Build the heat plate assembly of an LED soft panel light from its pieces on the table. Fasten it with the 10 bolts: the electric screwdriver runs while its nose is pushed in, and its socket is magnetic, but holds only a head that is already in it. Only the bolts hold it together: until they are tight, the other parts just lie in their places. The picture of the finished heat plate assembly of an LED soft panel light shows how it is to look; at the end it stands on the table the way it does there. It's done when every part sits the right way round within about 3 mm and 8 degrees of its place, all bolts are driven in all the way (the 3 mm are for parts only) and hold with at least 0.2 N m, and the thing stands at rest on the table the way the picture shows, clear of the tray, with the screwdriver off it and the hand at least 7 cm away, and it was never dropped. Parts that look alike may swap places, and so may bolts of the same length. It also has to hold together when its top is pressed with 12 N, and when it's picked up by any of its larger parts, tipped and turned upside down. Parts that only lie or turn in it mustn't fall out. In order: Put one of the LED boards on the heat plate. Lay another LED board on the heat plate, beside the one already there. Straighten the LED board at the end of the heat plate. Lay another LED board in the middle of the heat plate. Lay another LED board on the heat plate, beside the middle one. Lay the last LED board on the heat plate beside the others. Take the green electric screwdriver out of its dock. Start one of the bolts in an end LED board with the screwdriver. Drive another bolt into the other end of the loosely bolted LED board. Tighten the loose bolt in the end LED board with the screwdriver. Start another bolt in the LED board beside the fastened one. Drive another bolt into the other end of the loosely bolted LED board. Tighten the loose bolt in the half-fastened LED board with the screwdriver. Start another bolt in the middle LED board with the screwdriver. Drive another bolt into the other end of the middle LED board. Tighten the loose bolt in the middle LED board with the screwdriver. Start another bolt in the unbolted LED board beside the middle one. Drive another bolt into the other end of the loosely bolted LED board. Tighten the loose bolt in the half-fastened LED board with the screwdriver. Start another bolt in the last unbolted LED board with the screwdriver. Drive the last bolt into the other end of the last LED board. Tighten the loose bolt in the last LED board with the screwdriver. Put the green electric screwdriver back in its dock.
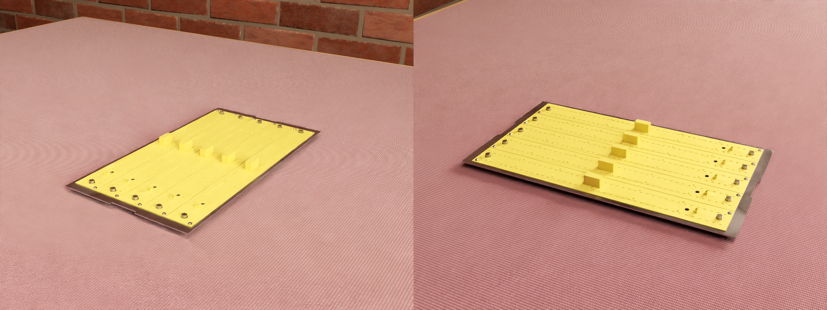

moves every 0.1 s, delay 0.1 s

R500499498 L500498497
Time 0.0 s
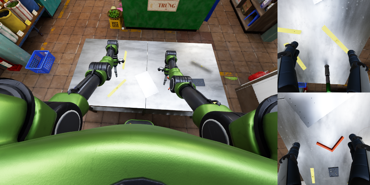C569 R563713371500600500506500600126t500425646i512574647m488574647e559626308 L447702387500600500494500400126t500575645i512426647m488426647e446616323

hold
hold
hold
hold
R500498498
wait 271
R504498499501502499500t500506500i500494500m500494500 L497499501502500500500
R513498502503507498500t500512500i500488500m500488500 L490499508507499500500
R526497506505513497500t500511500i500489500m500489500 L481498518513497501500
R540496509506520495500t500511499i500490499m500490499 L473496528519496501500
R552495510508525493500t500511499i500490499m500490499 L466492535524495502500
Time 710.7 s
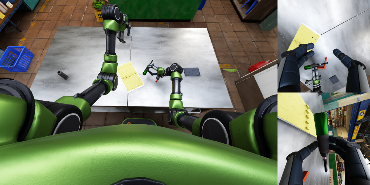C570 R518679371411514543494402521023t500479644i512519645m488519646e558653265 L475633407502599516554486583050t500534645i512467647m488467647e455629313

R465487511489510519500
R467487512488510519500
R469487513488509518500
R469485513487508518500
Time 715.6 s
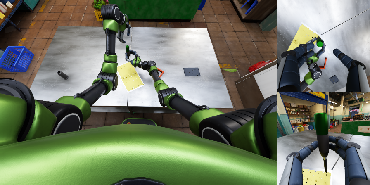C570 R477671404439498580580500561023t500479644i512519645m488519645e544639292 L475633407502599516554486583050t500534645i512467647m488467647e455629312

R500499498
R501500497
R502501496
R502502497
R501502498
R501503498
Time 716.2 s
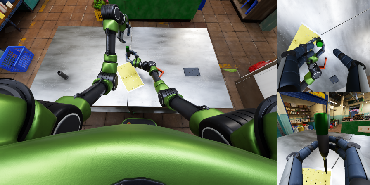C570 R478671404439498580580500561023t500479644i512519645m488519645e544640292 L475633407502599516554486583050t500534645i512467647m488467647e455629312

R500502498
R500501498
R500500499
hold
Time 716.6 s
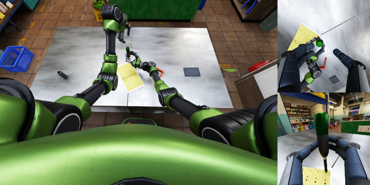C570 R478673404439497580580500561023t500479644i512519645m488519645e544639292 L475633407502599516554486583050t500534645i512467647m488467647e455629312

R501500499
R501500498
hold
R500499498
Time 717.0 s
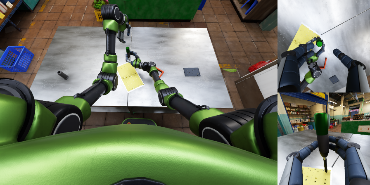C570 R478673404439498580580500561023t500479644i512519645m488519645e544639293 L475633407502599516554486583050t500534645i512467647m488467647e455629312

R500499498
R500500498
R500501498
R500501498
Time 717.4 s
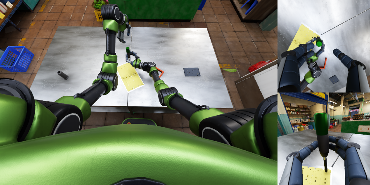C570 R478674404439498580580500561023t500479644i512519645m488519645e544639293 L475633407502599516554486583050t500534645i512467647m488467647e455629312

R500502499
R500502499
R500502499
R500498498
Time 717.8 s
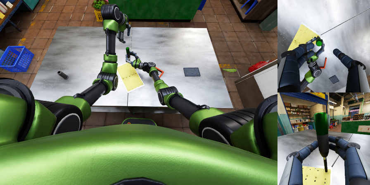C570 R477674404439497580580500561023t500479644i512519645m488519645e543638294 L475633407502599516554486583050t500534645i512467647m488467647e455629313

hold
hold
hold
hold
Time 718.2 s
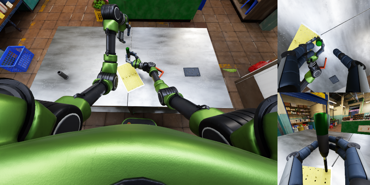C570 R477674404439498580580500561023t500479644i512519645m488519646e543639293 L475633407502599516554486583050t500534645i512467647m488467647e455629312

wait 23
L500500498
L500507497497500500500
L500517496495500501500
L500529496491500501500
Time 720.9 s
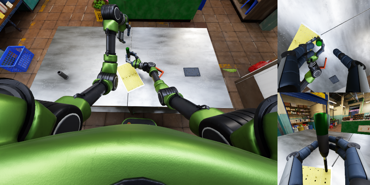C570 R477674404439498580580500561023t500479644i512519645m488519646e543639293 L475634407502599515554486583050t500534645i512467647m488467647e455629312

L500537495490500502500
L500539495490500501500
L500538495493500501500
L500534495496500501500
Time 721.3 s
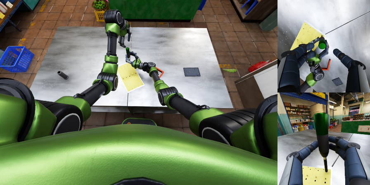C570 R477674404439498580580500561023t500479644i512519645m488519646e543639293 L475645406500600504554496584050t500534645i512467647m488467647e455629312

L501529496
L501522497
L501517499
L500510499
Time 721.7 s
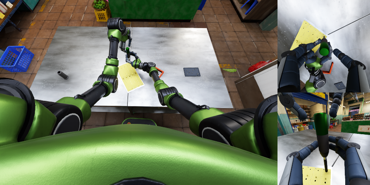C570 R477674403439498580580500561023t500479644i512519645m488519646e544639293 L475656405499600500554500584050t500534645i512467647m488467647e455631309

hold
L500500499
Lt500497500i500503500m500503500
Lt500493499i500506499m500506499
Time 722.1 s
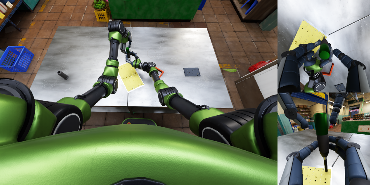C570 R477674404439498580580500561023t500479644i512519645m488519646e543639293 L475659405499600500554500584050t500534645i512467647m488467647e455632309

Lt500482495i500514497m500514497
Lt500474491i500521494m500521494
Lt500501502i500501501m500501501
Rt500519493i500487495 Lt500509504i500499503
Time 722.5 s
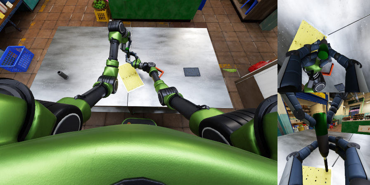C570 R477674403439497579579500561023t500478644i512519645m488519645e543639293 L475659405499600500554500584021t500519642i512483643m488480644e455632309

Lt500500501i500498502m500500501
Lt500483494i500512496m500513496
Rt500518493 Lt500470487i500521492m500523492
Lt500471485i500521491m500522491
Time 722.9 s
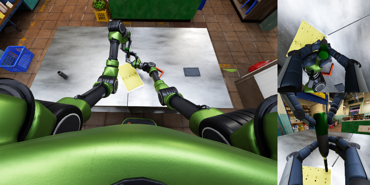C570 R477674403439497579579500561023t500479644i512519645m488519645e543639293 L475659405499600501554500584023t500521644i512482645m488480645e455632309

Rm500486495 Lt500472486m500523491
Ri500487496 Li500518493
hold
Lm500523491
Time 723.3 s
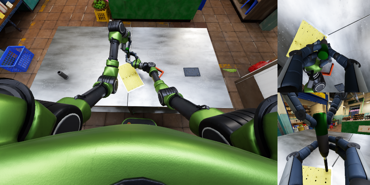C570 R477674403439497579579499561023t500478644i512519645m488519645e543639293 L475659405499600500554500584019t500519643i512486644m488481645e455632309

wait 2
L501498499
L503499500
L504499500500500499500
hold
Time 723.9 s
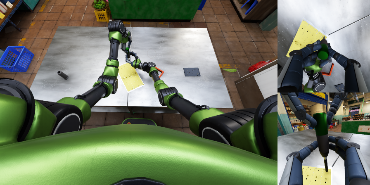C570 R477674403439497579579499561023t500479644i512519645m488519645e544639293 L475659405499600500554500584019t500519643i512486644m488481645e455632309

hold
hold
Lm500524490
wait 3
R499500499 L500500499
R499501498 L501501499
R499503498 L501503499
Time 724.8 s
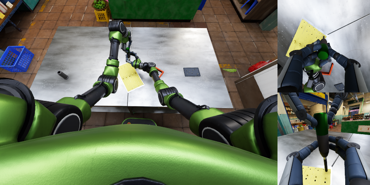C570 R478674404440497580580500560023t500479644i512519645m488519645e544639293 L476659405500600500554500584018t500519643i512486644m488481645e455632309

R500504499 L500504499
R500504499i500486495 L500504499t500473487
R500503500
hold
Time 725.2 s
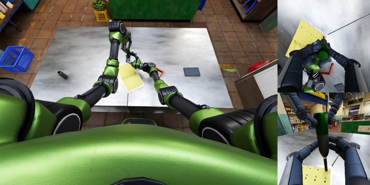C569 R478675404440497580580500560023t500479644i512519645m488519646e543638295 L476660406500600500554500584018t500519643i512486644m488481645e455632310

R500502499
R499502499
hold
L500502499
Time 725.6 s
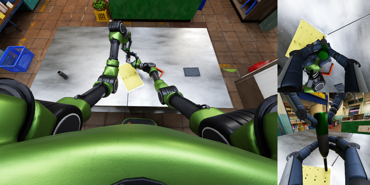C569 R478675404439497580580500561023t500479644i512519645m488519646e543638295 L476660406500600500554500584018t500519643i512486644m488481645e455632310

hold
hold
hold
R499502499
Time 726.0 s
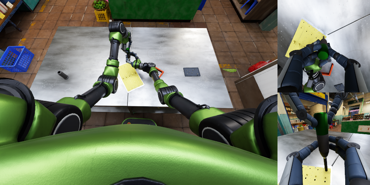C569 R477676404440497580580500560023t500479644i512519645m488519646e543638295 L476660406500600500554500584018t500519643i512486644m488481645e455632310

hold
L500502499
hold
hold
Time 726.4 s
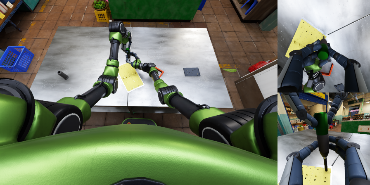C569 R477676404440497580580500560023t500479644i512519645m488519646e543638296 L476660406500600500554500584018t500519643i512486644m488481645e455632310

L500502499
hold
R499502499
hold
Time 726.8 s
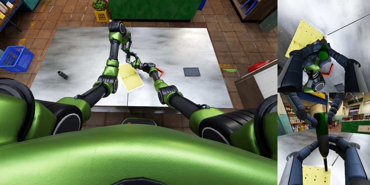C569 R477676404440497580580500560023t500479644i512519645m488519646e543638296 L476660406500600500554500584018t500519643i512486644m488481645e455632310

R499502498
hold
R500503498
L501502499
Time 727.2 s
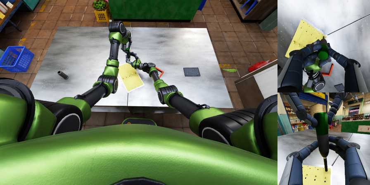C569 R477676404440497580580500560023t500479644i512519645m488519646e543637296 L476661406500600500554500584018t500519643i512486644m488481645e455632310

hold
hold
hold
hold
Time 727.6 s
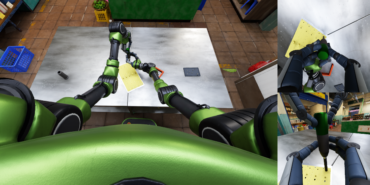C569 R477676404440497580580500560023t500479644i512519645m488519646e543637296 L476661406500600500554500584018t500519643i512486644m488481645e455632310

R499502498
R499501498 L501500498
R499500498 L501499498
R499498499 L501498498
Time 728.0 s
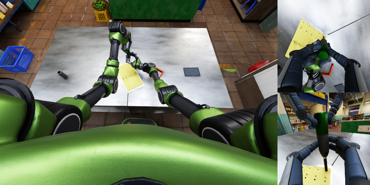C569 R477676404440497580580500560023t500479644i512519645m488519646e543637296 L476661406500600500554500584018t500519643i512486644m488481645e455632310

R499498499t500517494i500485494m500485494 L501497499
R500498499m500484494 Lt500486495i500509497m500513496
Lt500499500i500500501m500501500
L500499499t500501500i500499500m500499500
